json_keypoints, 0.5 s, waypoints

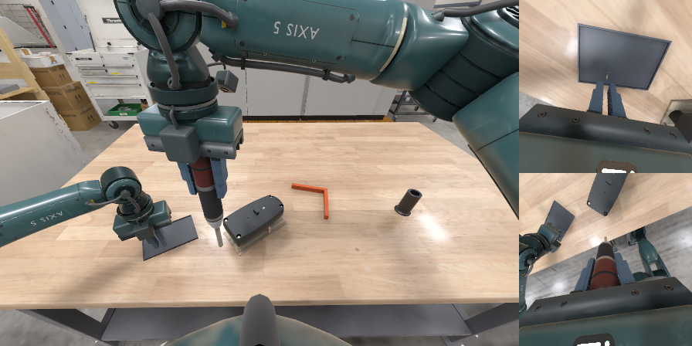R 331 80 1069, 0 0 -100, -17 -99 0, 34. L 400 271 800, -1 -5 -100, 40 -91 4, 9. Base. Head 0 39. Camera 115 0 1270, 78 0 -63, 0 -100 0
{"right": {"points": [330.4, 79.5, 1189.1, 335.1, 106.3, 1069.2, 325.9, 53.5, 1069.0]}, "left": {"points": [401.0, 277.2, 920.0, 405.7, 258.0, 800.8, 393.9, 285.0, 799.6]}, "base": [0.0, 0.0, 0.000], "head": [0.000, 0.679]}

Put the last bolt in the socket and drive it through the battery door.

{"right": {"points": [329.1, 80.1, 1190.1, 332.0, 89.7, 1070.1, 328.6, 69.9, 1070.1]}, "left": {"points": [399.2, 273.2, 910.4, 405.0, 257.9, 790.6, 391.0, 284.1, 790.3]}, "base": [0.0, 0.3, 0.000]}
